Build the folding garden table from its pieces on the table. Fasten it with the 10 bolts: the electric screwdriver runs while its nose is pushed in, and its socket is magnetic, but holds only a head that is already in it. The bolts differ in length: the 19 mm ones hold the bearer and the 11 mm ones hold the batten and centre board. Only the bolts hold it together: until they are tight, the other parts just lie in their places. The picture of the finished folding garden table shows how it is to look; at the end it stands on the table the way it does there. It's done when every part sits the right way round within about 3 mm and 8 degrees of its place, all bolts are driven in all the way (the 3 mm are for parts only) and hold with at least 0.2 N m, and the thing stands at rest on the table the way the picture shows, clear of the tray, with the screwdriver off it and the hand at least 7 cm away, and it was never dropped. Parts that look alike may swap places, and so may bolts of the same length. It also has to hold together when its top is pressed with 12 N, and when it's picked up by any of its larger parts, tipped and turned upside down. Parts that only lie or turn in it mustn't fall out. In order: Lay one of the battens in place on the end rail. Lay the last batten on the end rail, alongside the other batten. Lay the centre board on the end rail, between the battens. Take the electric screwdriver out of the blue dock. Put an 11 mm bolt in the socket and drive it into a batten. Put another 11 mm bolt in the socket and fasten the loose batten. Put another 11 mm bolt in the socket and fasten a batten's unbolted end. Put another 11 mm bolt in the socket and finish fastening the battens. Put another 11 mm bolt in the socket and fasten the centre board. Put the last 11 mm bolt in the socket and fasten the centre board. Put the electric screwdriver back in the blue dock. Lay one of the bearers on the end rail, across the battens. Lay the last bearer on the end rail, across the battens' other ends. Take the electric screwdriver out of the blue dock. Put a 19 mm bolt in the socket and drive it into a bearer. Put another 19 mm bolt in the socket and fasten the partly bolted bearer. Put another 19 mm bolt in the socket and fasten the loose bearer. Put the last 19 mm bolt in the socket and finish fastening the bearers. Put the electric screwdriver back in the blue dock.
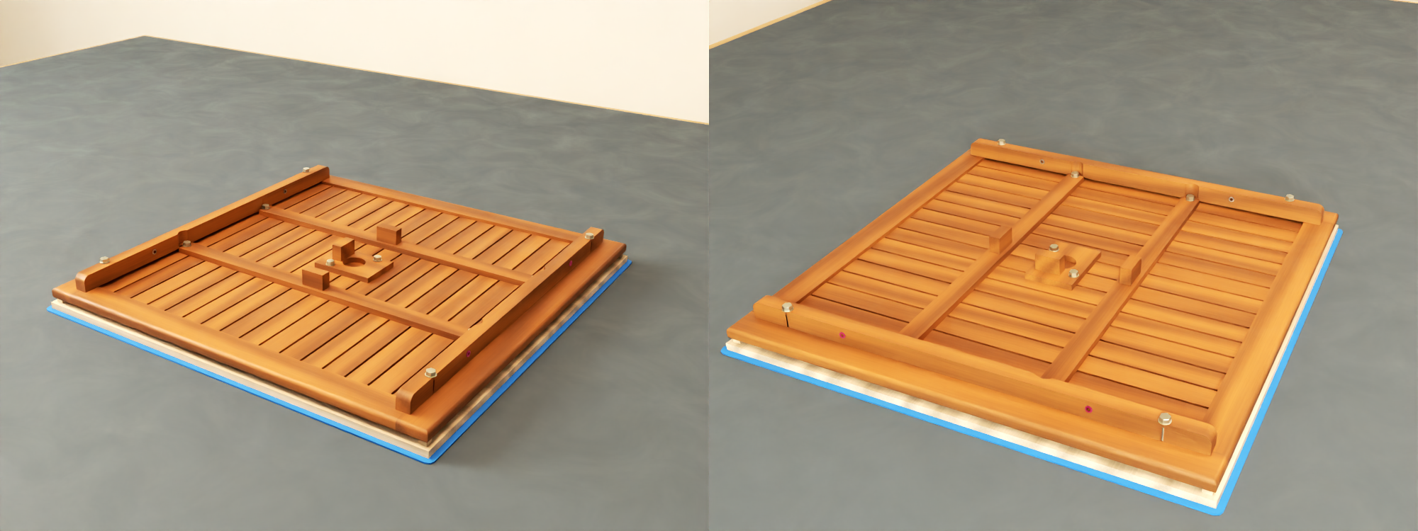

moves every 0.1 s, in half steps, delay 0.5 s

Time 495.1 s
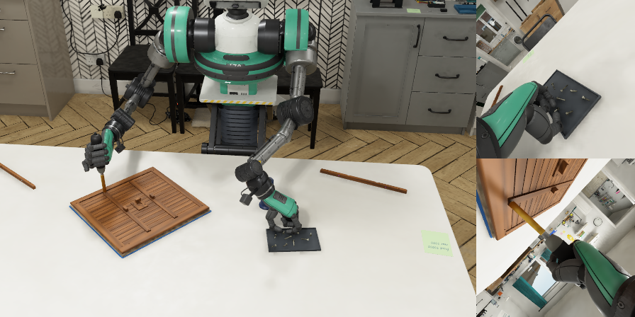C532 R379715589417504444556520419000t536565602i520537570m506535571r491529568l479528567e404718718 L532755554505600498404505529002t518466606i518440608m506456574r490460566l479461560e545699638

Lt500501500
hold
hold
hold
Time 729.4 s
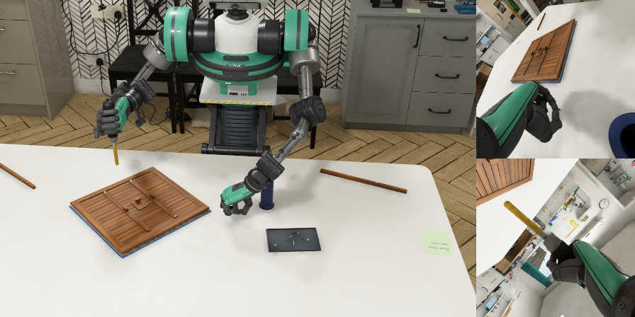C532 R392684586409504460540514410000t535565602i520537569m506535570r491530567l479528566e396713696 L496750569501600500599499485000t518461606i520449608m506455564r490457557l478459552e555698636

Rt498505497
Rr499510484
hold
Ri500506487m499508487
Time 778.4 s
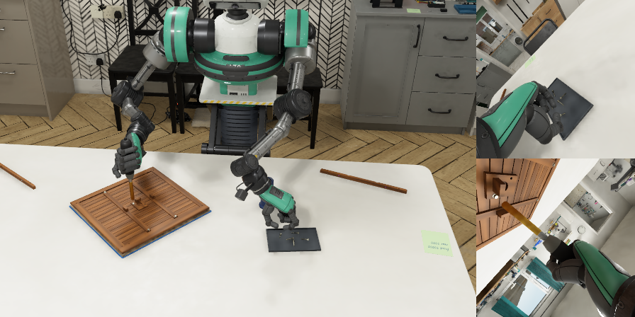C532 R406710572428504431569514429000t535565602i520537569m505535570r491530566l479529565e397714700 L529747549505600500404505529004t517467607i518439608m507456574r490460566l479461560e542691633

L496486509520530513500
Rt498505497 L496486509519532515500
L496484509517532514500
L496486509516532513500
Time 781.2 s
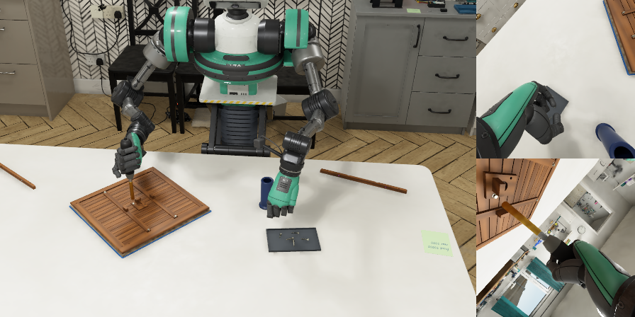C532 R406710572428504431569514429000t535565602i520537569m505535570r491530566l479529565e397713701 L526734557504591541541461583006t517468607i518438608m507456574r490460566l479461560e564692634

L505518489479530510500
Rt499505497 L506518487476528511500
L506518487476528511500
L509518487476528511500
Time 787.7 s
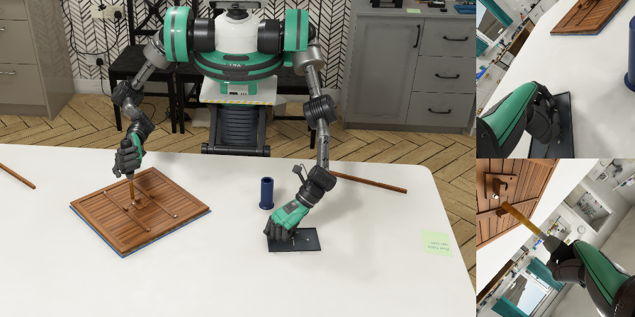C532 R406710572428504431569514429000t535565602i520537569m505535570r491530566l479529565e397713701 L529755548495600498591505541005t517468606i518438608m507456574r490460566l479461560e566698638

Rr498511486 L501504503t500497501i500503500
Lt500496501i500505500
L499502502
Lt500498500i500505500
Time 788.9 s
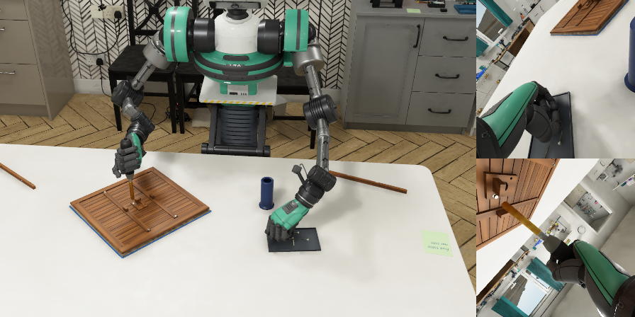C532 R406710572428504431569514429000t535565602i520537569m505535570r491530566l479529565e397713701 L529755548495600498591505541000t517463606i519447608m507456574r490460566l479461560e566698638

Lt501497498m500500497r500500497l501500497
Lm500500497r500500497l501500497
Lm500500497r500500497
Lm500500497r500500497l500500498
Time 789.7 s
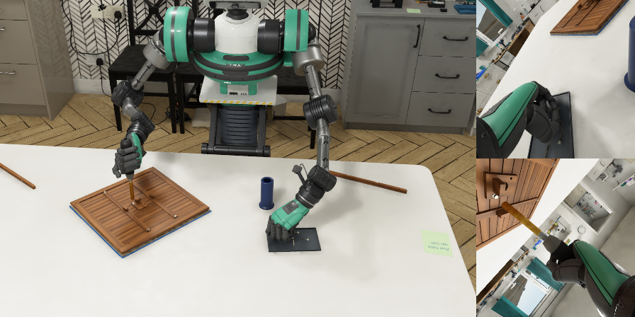C532 R406710572428504431569514429000t535565602i520537569m505535570r491530566l479529565e397713701 L529755548495600498591505541000t518462605i520449607m507456570r490460562l479461556e566698638

L502490501m500499498l500499499
L502486501t500497499r499499499
Rl499512483 L500484500t500496499i500504498
L500480500r499498499
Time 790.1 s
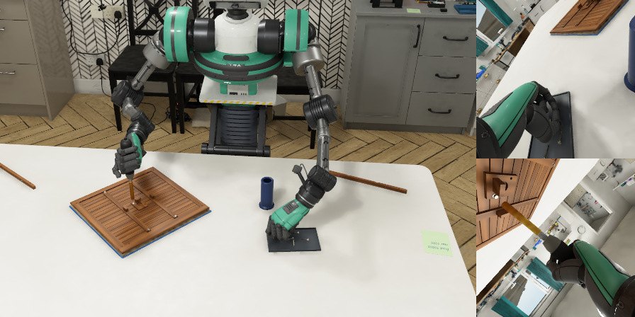C532 R406710572428504431569514429000t535565602i520537569m505535570r491530566l479529565e397713701 L529755548495600498591505541000t518462605i520449607m507456566r490460559l479460553e566698638

Rr499511487 L500480500
L500482500
L500488500
Li501504497
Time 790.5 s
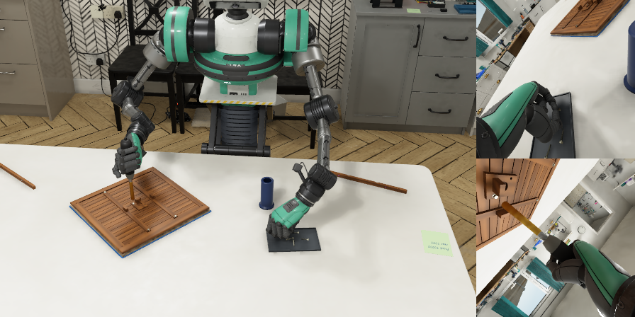C532 R406710572428504431569514429000t535565602i520537569m505535570r492530566l479529565e397713701 L529753548495600498591505541000t518462605i520449608m507455564r490459557l479459552e566698638

hold
hold
Rr498511486
hold
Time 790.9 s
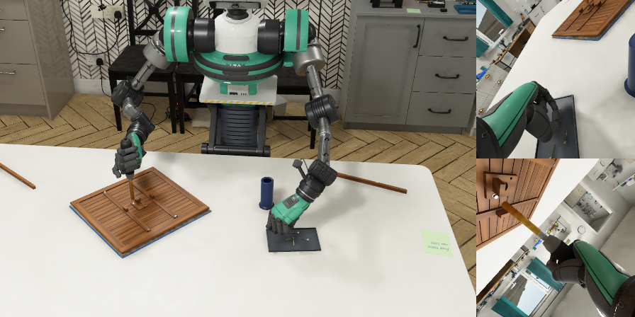C532 R406710572428504431569514429000t535565602i520537569m505535570r491530566l479529565e397713701 L529750548495600498591505541000t518462606i519449608m507455563r490457557l478459552e567698638

hold
hold
Rt499505496 L501498503
hold
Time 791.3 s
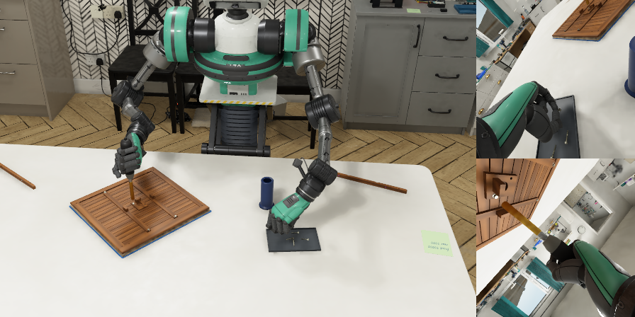C532 R406710572428504431569514429000t535565602i520537569m505535570r491530566l479529565e397713701 L529750548495600498591505541000t518462606i519449608m507455563r490457557l478459552e567698638

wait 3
Rt498505498 Lt500497499
Rr499511486
hold
L500498500
R499494502 L499494502
R499488502 L500488504502498504500
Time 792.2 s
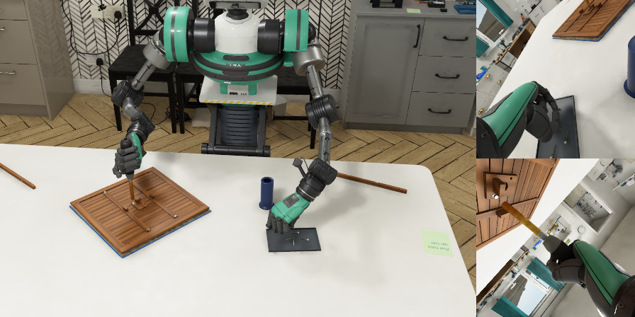C532 R406710572428504431569514429000t536566601i520537569m505535570r491530566l479529565e397713701 L529749548495600498591505541000t518462606i519449608m507455563r490457557l478459552e567698638

R500482500 L502482508504496505500
R504474500501500498500 L501476513507494507500
R514466504502504497500i500505485l500512483 L500468514509494508500
R531460508503508492500 L499462516510492511500
R556456513503514485500 L500456519511492512500
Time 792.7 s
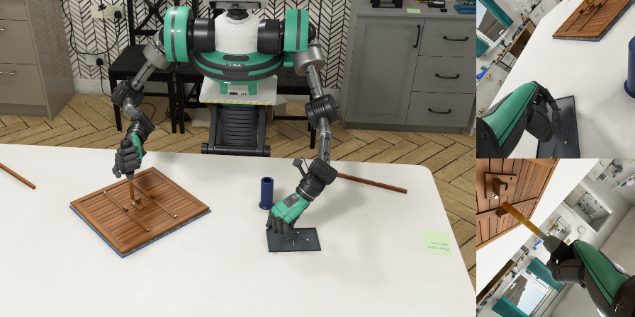C532 R406710572428504431569514429000t535565602i520537569m505535570r491530566l479529565e397713701 L529749548495600498591505541000t518462606i519449608m507455563r490457557l478459552e567698638

R579456518500518481500l499512483 L499456521513492513500
R595458523497522479500 L498458522513492513500
R601462525492524478500 L499460523513492513500
R601466527486522477500 L500460522514492511500
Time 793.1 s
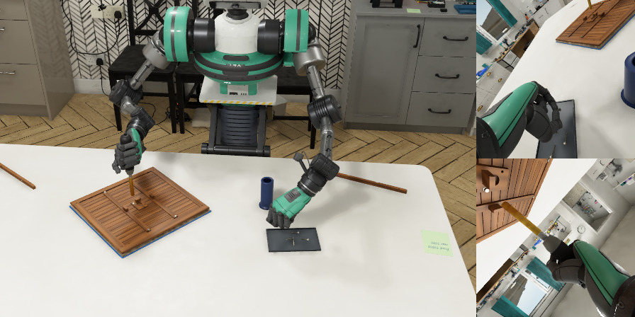C532 R407705572427505431569513428000t535565602i520537569m505535570r491530566l479529565e395712699 L529745551491600502589507545000t518462606i519449608m507455563r490457557l478459552e569699639

R599472528481520478500r500511487 L500460522514494511500
R596480529475518479500 L498464522514494511500
R591488528471514482500i500506486e570518495 L496468524514494511500
R586494525470510483500r499511487e535506490 L498468522514494511500e515502507
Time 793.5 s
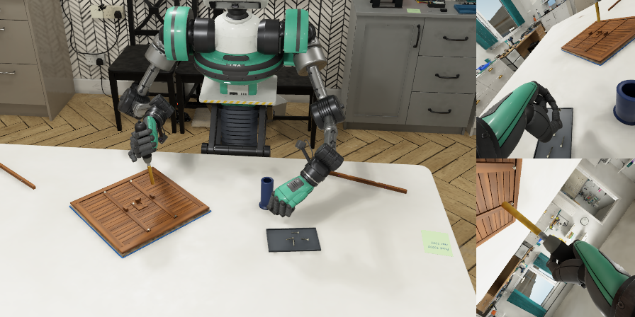C532 R420697576421513440561506421000t535565602i520537569m505535570r491530566l479529565e406718691 L528736555482598509585511551000t518462606i519449608m507455563r490457557l478459552e572700641

R579498522468508484500e507496478 L498470522515494510500
R571498522465506484500e503494481 L498472522515494510500
R564504522465502484500l498512483 L496474524515496510500
R561506520467500485500e509498489 L496476524515496510500
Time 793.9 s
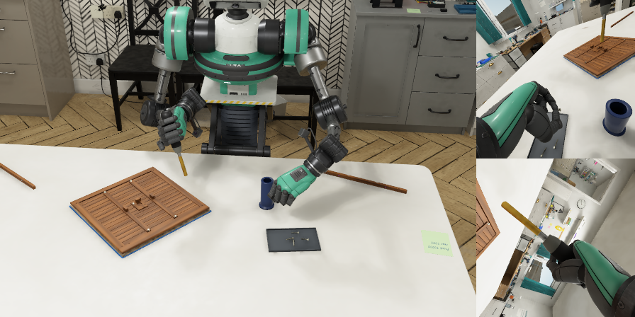C532 R437692581416518449550490414000t535565602i520537569m505535570r491530566l479529565e426725686 L527729559475595516582513555000t518462606i519449608m507455563r490457557l478459552e575701643

R559508519467498485500e504496483 L498478522515496507500
R556508517464496486500l499512483 L498484518513496506500
R553510518465494484500 L499488513509498504500
R551510517467492485500r498511487 L499492509507500504500
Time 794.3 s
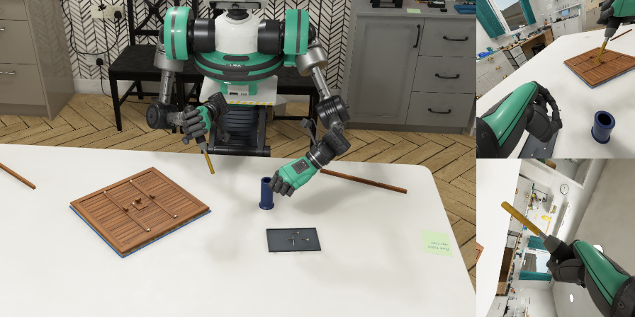C532 R454691586415517450542465416000t535565602i520537569m505535570r491530566l479529565e430725683 L527723563467591524579513560000t518462606i519449608m507455563r490457557l478459552e577702644

R547510516467490485500t498505496 L500492504503500502500
R545512515467490485500 L499496502
R543512514468490487500 L499498502
R543512507472492489500
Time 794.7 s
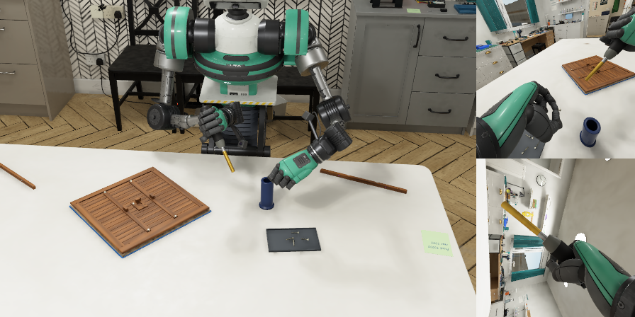C532 R468693590417512445538439430000t535565602i520537569m505535570r491530566l479529565e432725681 L526718569460586532576511564000t518462606i519449608m507455563r490457557l478459552e578703645

R540512497478494490500
R534514484488496492500
R529514478496498495500l499512484
R520510480i501506486
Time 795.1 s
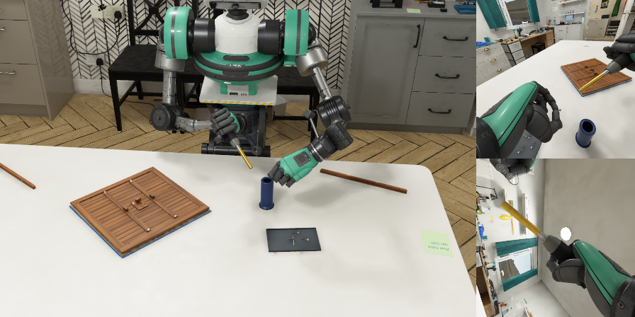C532 R477695593421506438536423447000t535565602i520537569m505535570r491530566l479529565e435725680 L526716570459584535575510565000t518462606i519449608m507455563r490457557l478459552e578703645

R511506486
R504502493
Rt499505498r499511488
hold
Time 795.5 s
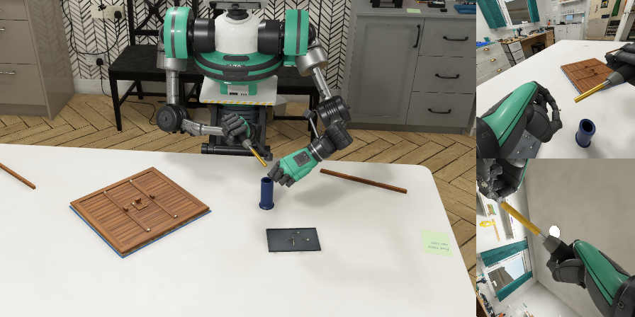C532 R487698593425500434532412465000t535566601i520537569m505535570r491530566l479529565e441724677 L525717570459584535575510565000t518462606i519449608m507455563r490457557l478459552e578703646

hold
hold
hold
hold
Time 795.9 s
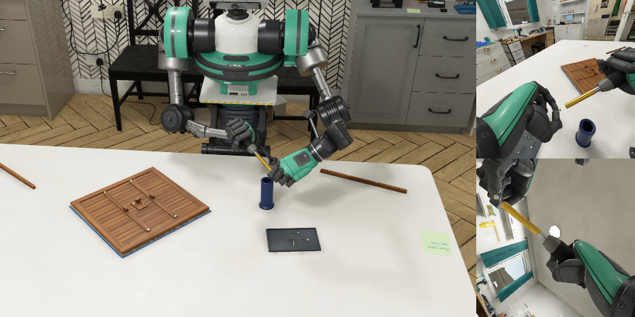C532 R489700589425500434531412465000t535566601i520537569m505535570r491530566l479529565e445723675 L525717570459584535575510565000t518462606i519449608m507455563r490457557l478459552e578703646

Ri500506486
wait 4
Rt498505496
Li501505496
Ri500506487
hold
hold
Rr500511487
hold
hold
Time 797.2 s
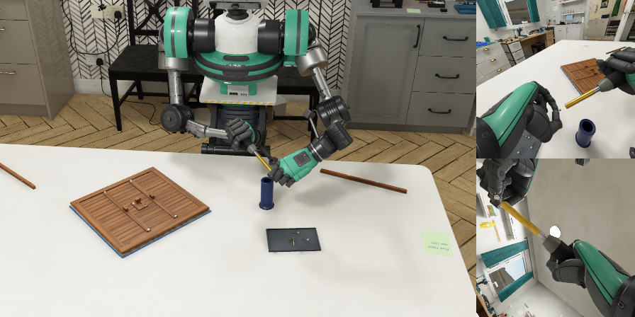C532 R489700589425500433531412465000t535565601i520537569m505535570r491530566l479529565e445723675 L525717570459584535575510565000t518462606i519449608m507455563r490457557l478459552e578703646

hold
hold
Rr499511487
Rt498505498
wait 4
Rr498511487
hold
Lt500498499
hold
R501500503499500497500
Rt499505496
R501504506500504493500l498512483
R500508507499506490500
R502512508499508487500
R500512507500508488500
R501508506500506488500e515496495
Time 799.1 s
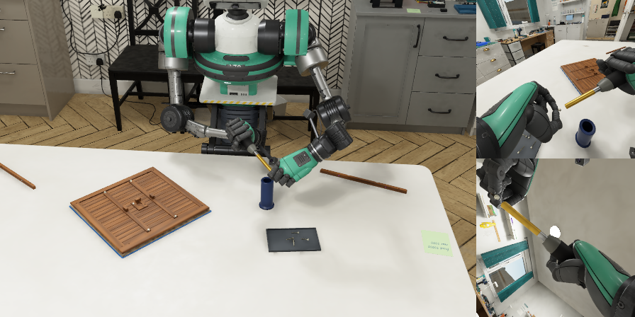C532 R489700589425500433531411465000t535565602i520537569m505535570r491530566l479529565e445723675 L525717570459584535575510565000t518462606i519449608m507455563r490457557l478459552e578703646

R500506504501504491500r499511488l499512483
R501502503
R501500503502502497500e502498494
Rt498505498
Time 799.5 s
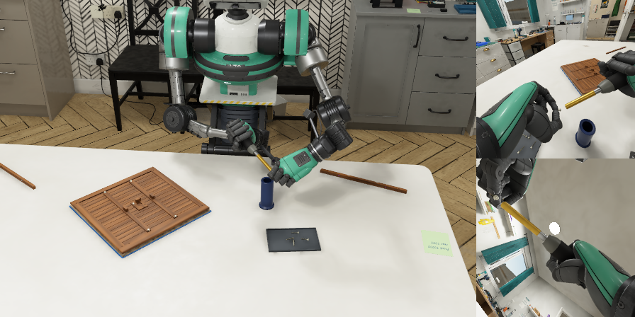C532 R490701590424502435526410466000t535566601i520537569m505535570r491530566l478529565e447724676 L525717570459584535575510565000t518462606i519449608m507455563r490457557l478459552e578703646

R500498500
hold
hold
hold
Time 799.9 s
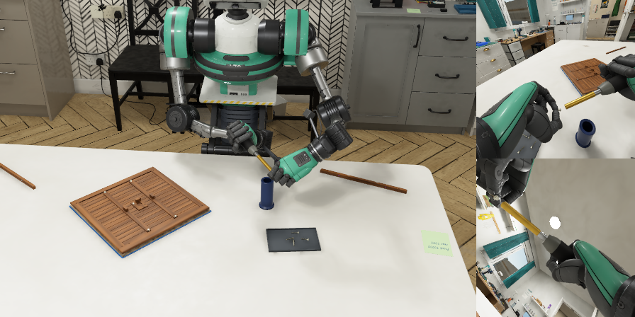C532 R490703591422507438519408465000t535566601i520537569m505535570r491530566l479529565e450723675 L525717570459584535575510565000t518462606i519449608m507455563r490457557l478459552e578703646

hold
Rl499512483
Rr500511487
hold
Rt499505496
Ri501506487
hold
hold
Rt498505497
Rr499511488l499512483
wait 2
Ri500506487r498511487
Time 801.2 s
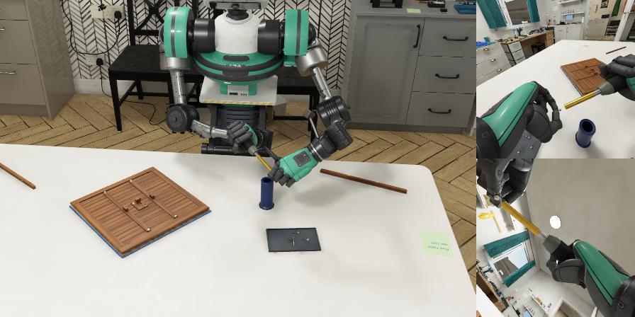C532 R490704591421508439519409464000t536565602i520537569m505535570r492530566l479529565e449723674 L525717570459584535575510565000t518462606i519449608m507455563r490457557l478459552e578703646

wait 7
Rt498504498
hold
hold
hold
hold
R503496499496498502500r499511488
R505494496492496509500
R507494493491494513500
R505494492492494512500 L500498500
R505496492496496507500
R503498495
R504498498500500500500
R503498499
R503500499
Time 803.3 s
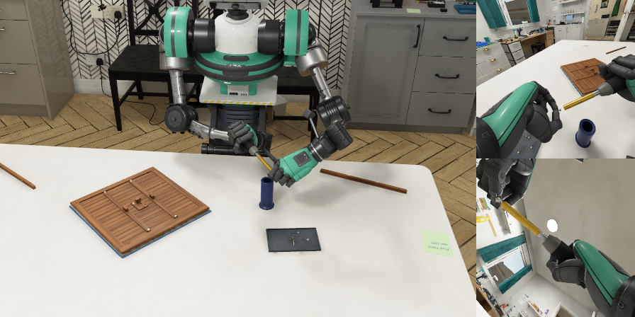C532 R491703591423501437525408469000t535565602i520537569m505535570r491530566l479529565e448722673 L525717570459584535575510565000t518462606i519449608m507455563r490457557l478459552e578703646

R503500499t499505497
R502502501503502495500
R501504503509504487500e508494491
R499506502514506483500e508490484
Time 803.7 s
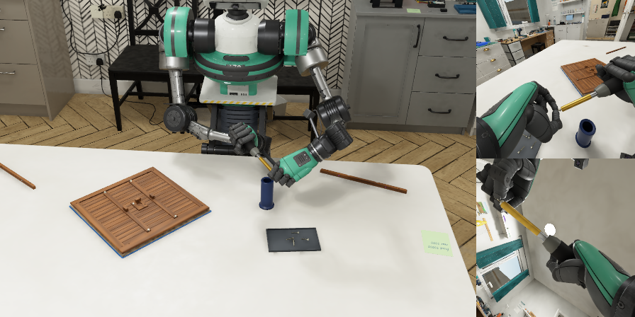C532 R491702589424496435529409471000t535565602i520537569m505535570r491530566l479529565e448722672 L525716570459584535575510565000t518462606i519449608m507455563r490457557l478459552e578703645

R499506502515506481500r500511487e508486481
R498508503515508481500e511488483
R500508504513508480500e511488483
R500504504510506485500
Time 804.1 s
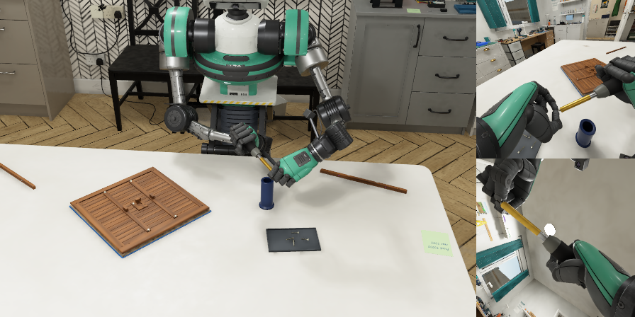C532 R492702589424496435529409471000t535565602i520537569m505535570r491530566l479529565e449722672 L526717570459584535575510565000t517462606i519449608m507455563r490457557l478459552e578703645

hold
Rr499511488
R500498500
hold
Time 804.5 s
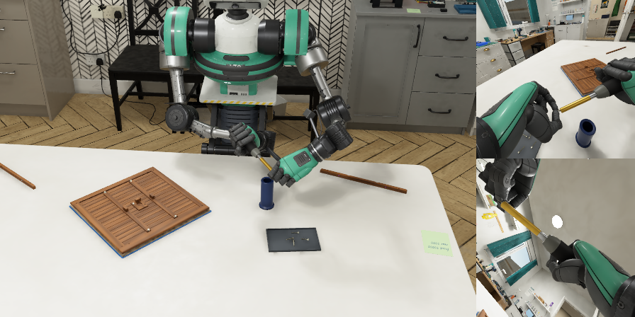C532 R491705590421512439516409462000t536565602i520537569m505535570r492530566l479529565e450719669 L525716570459584535575510565000t517462606i519449608m507455563r490457557l478459552e578703645

hold
Rt498505497
Rr498511488
hold
hold
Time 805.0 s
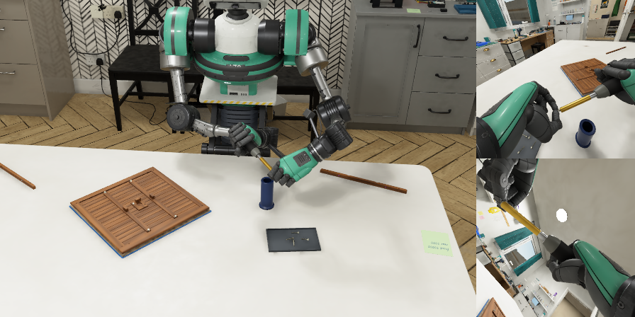C532 R491706590421519442509410458000t536565602i520537569m505535570r492530566l479529565e451719667 L525716570459584535575510565000t517462606i519449608m507455563r490457557l478459552e578703645

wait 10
Rr499511487 Lt500497500
hold
hold
hold
hold
hold
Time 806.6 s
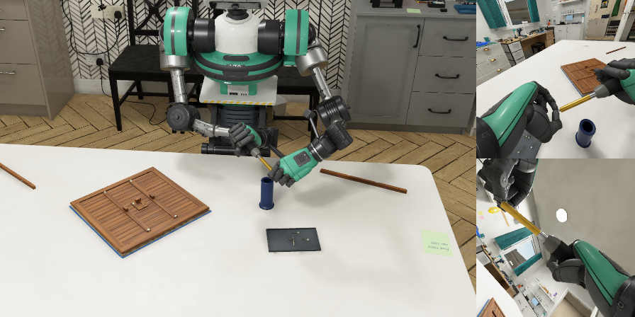C532 R491706590421519442509410458000t535565602i520537569m505535570r491530566l479529565e451719667 L525716570459584535575510565000t517462606i519449608m507455563r490457557l478459552e578703645

hold
hold
hold
Rr499511488
hold
hold
hold
hold
hold
hold
hold
hold
hold
hold
hold
hold
hold
Ri500506486
hold
hold
hold
Rl498512484
hold
hold
hold
hold
Rl499512483
hold
hold
hold
hold
hold
hold
hold
Rl499512483
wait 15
Ri500506487
hold
hold
Rt499505497
hold
hold
hold
Rl500512483
hold
hold
Rl499512483
hold
hold
hold
Rt498505497 L499500502t501498499
Lt500499500i500502499
Lt500501500i500499500
hold
Lt500502500i500498500
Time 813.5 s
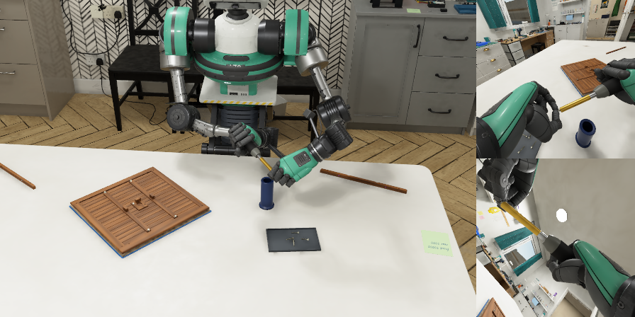C532 R491706590421519442509410458000t536565602i520537569m505535570r491530566l479529565e451719667 L525716570459584535575510565000t517462606i519449608m507455563r490457557l478459552e578703645

Lt500504500i499495500m500500502r500501501l500500501
Lt500506500i499491500m500501505r500502504l501502503
Rl498512483 Lt500504500m500501507r500501503l500502505
Lt500501500m500500504r500500502
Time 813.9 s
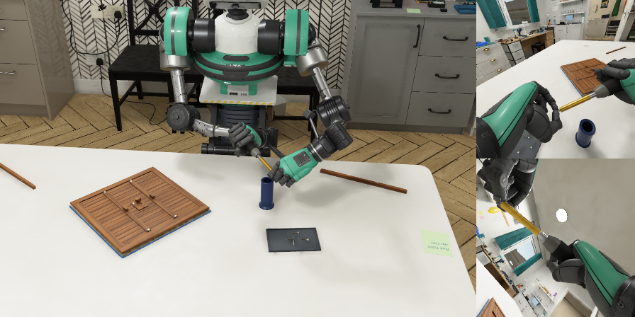C532 R491706590421519442509410458000t535565602i520538569m505535570r491530566l479529565e451719667 L525717570459584535575510565000t517462606i519449608m507455563r490457557l478459552e578703646

Ri501506486 Lm499500505r501502503l500500503
Lm499500504r501502504
Rl499512483 Ll501500502
Lr500500502
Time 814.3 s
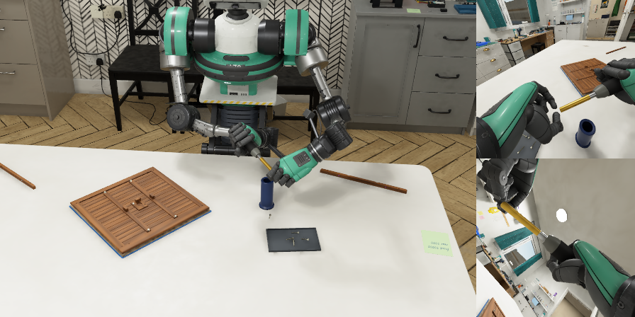C532 R491706590421519442509410458000t535565602i520538569m505535570r491530566l479529565e451719667 L525717570459584535575510565001t517466606i519443608m507456566r490459558l478459553e578703646

R498498503e494496494 Lm500500501r499499502l500500502
R496496507 L503500499l500500501
R487490516e479498496 L505498496
R478486526503502499500 L506498494498498499500
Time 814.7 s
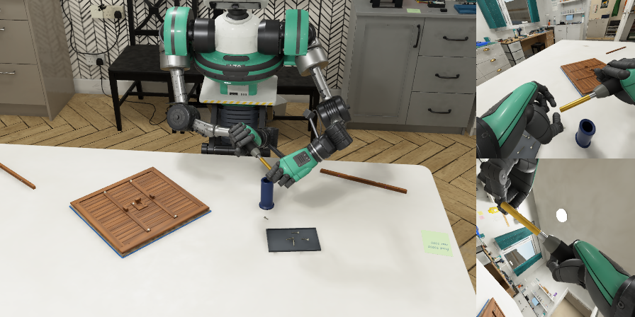C532 R491706590421519442509410458000t535565602i520537569m505535570r491530566l479529564e451719667 L525717570459584535575510565004t517467606i518439608m506456573r491461563l478461558e578703646

R470482528509502501500e470514516 L510488495494494498500
R467484522517504504500 L518478498488490497500
R467482507526506507500 L528464501480484494500
R469482497532510509500i500506487 L534454506474480493500
